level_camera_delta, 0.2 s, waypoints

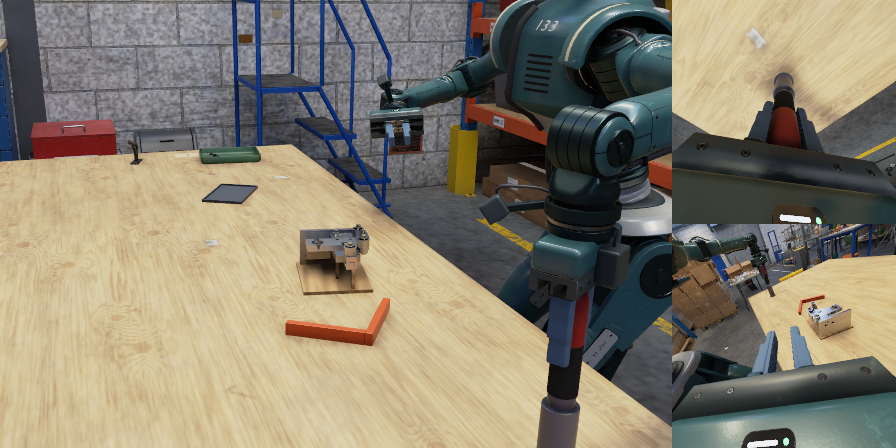R 131 309 1504, -1 16 -99, -99 10 3, 20. L 237 350 691, 1 100 0, 62 -1 78, 31. Base. Camera 1267, 0 31 95, 100 -1 0

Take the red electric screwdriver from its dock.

R500499500 L499499500499500500469
